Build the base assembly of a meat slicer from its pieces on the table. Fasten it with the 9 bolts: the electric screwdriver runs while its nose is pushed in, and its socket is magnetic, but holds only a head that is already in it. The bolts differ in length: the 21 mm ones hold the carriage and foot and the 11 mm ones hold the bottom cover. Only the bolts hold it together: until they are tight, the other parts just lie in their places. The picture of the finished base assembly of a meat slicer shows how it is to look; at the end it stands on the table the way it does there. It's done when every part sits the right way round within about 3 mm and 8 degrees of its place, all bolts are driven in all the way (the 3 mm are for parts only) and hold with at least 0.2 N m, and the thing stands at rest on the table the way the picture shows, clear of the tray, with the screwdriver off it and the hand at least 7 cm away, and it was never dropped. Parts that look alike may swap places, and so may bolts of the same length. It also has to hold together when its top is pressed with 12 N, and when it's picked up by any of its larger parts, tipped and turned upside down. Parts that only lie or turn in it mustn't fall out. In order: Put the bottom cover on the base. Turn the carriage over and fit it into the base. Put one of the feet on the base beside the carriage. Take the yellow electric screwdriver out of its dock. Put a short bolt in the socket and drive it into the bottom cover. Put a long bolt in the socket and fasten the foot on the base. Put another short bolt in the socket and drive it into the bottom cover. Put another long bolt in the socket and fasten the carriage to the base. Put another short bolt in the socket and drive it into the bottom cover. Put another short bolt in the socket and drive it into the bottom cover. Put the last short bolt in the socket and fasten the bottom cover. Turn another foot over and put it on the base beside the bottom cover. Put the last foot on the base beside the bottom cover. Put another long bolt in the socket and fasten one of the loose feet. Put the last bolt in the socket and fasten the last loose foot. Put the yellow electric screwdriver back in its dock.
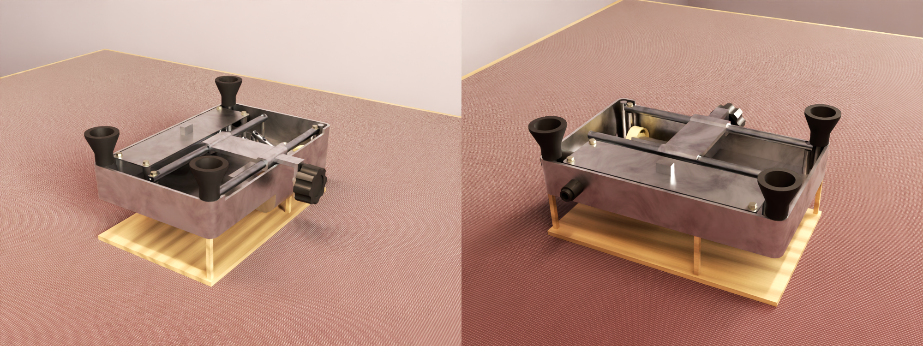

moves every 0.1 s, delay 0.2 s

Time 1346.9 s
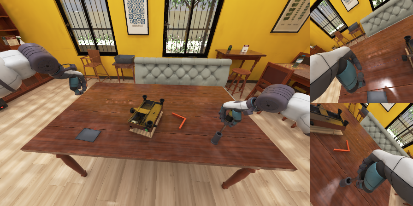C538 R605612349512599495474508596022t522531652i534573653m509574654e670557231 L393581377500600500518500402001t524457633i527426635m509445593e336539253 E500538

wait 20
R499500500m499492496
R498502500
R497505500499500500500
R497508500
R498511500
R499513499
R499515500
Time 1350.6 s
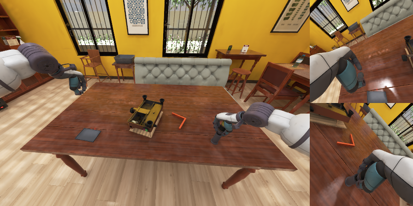C538 R604634349512599495474508596022t521531652i534573653m508574654e669563232 L393581377500600500518500402001t524457633i527426635m509445593e336538253 E500538

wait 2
R500499500
R500500500
R500502500
R500503500
R500503499
R499502499
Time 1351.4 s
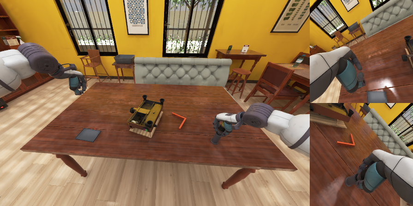C538 R604635349512599495474508596022t521531652i534573653m508574654e669563232 L393581377500600500518500402001t524457633i527426635m509445593e336538253 E500538

R499501500
hold
R500500500
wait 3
R500501500t500514497i499494498m500494498
Rt500504499i500498499m500498499
Rt500499500i500501500m500501500
hold
R500501500i500502501m500501500
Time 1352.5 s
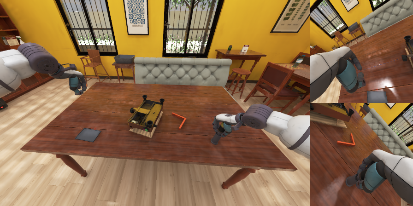C538 R604636349512599495474508596023t521530653i534573653m508574654e669563233 L393581377500600500518500402001t524457633i527426635m509445593e336538253 E500538

Rt500501500m500501500
Rt500498500i500505501m500504500
Rt500495500i500513501m500511500
Rt500491500i501520501m501515500
Rt500490500i500519500m501515500
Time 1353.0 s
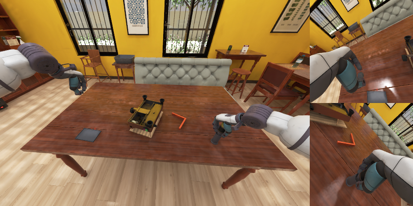C538 R604636349512599495474508596033t521526653i533579654m508580654e669563233 L393581377500600500518500402001t524457633i527426635m509445593e336538253 E500538

Rt500490500i500514500m501513500
Rt500494500
Rt501498500m500505500
Rt501501500
Rt500502500
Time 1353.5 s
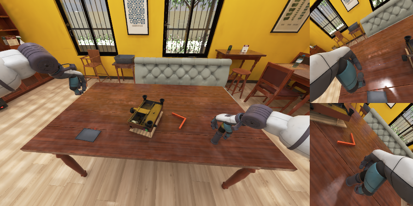C538 R604636349512599495474508596063t521515653i534599654m509598654e669563233 L393581377500600500518500402001t524457633i527426635m509445593e336538253 E500538

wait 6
R500499500
R500497500
R500493500
R500487500
R500481500
R499475499
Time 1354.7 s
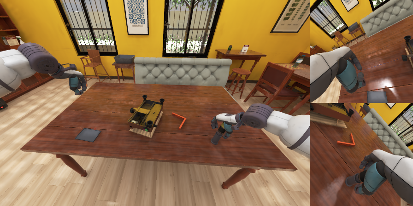C538 R604635349512599495474508596062t521516653i534599654m509599654e669563232 L393581377500600500518500402001t524457633i527426635m509445593e336538253 E500538

R499471499
R499468500
R500467501
R501468501
R501468500
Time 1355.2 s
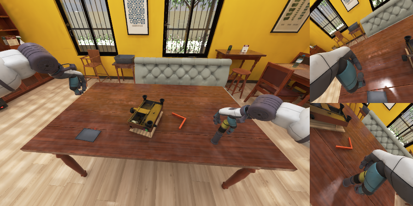C538 R604622348512599495474508596062t521516653i534599654m509599654e670559232 L393581377500600500518500402001t524457633i527426635m509445593e336538253 E500538

R500468500
R500470500
R500475500
R500480500
R500487500
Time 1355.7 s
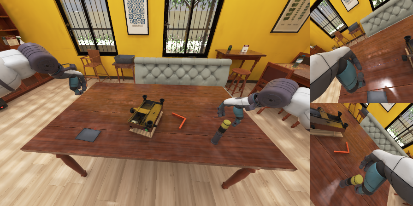C538 R604604349512599495474508596062t521516653i534599654m509599654e670555233 L393581377500600500518500402001t524457633i527426635m509445593e336538253 E500538

R500492501
R500497500
R500499500
hold
hold
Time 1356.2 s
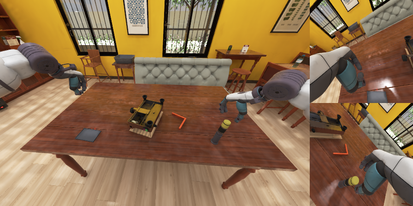C538 R604599349512599495474508596062t521516653i534599654m509599654e670555233 L393581377500600500518500402001t524457633i527426635m509445593e336538253 E500538

hold
hold
hold
hold
hold
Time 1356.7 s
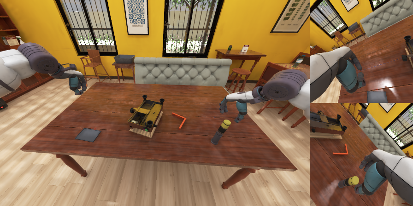C538 R604599349512599495474508596062t521516653i534599654m509599654e670555233 L393581377500600500518500402001t524457633i527426635m509445593e336538253 E500538

hold
hold
hold
hold
hold
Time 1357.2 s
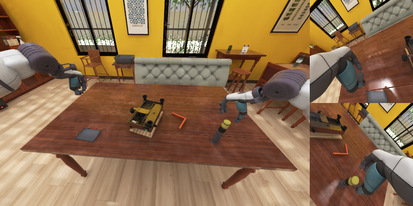C538 R604599349512599495474508596062t521516653i534599654m509599654e670555233 L393581377500600500518500402001t524457633i527426635m509445593e336538253 E500538

done
